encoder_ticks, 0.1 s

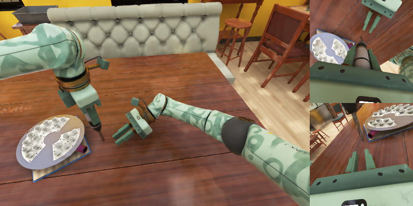R joints 67 8 -77 48 -70 83 -119, 488 83 811, -40 85 -33, 91 39 -10, 20. L joints 103 35 -89 105 129 -111 -130, 482 131 959, 0 0 -100, -84 -55 0, 32. Torso joints 267. Base. Head -8 46. Camera 177 -11 1303, 69 -10 -72, -14 -99 0
2805,2134,1177,2596,1253,2992,699,20,3225,2441,1031,3247,3514,782,571,32,267,0,0,2048,1957,2567

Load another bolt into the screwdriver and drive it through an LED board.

2825,2217,1156,2710,1245,2942,959,20,3248,2504,1008,3243,3522,795,677,22,267,0,0,2048,1957,2567
